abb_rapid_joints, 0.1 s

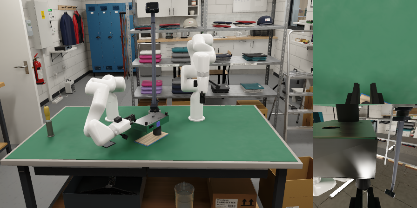R joints 11 65 -13 67 69 140 39, 480 -102 174, -79 58 20, -60 -80 0, 6. L joints -1 -26 -1 135 -1 71 78, 402 344 270, 0 0 -100, 98 -18 0, 14. Camera 2058 201 797, -94 -8 -32, -8 100 -3
T_ROB_R: MoveAbsJ [11.2,64.9,-13.5,66.6,69.1,140.2,38.6], vmax, fine, tool0;
T_ROB_R: g_MoveTo 6.1;
T_ROB_L: MoveAbsJ [-1.3,-26.2,-0.7,135.1,-0.6,71.2,77.8], vmax, fine, tool0;
T_ROB_L: g_MoveTo 14.3;

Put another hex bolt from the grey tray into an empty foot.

T_ROB_R: MoveAbsJ [11.5,64.5,-13.3,66.5,68.9,139.9,38.4], vmax, fine, tool0;
T_ROB_R: g_MoveTo 0.0;
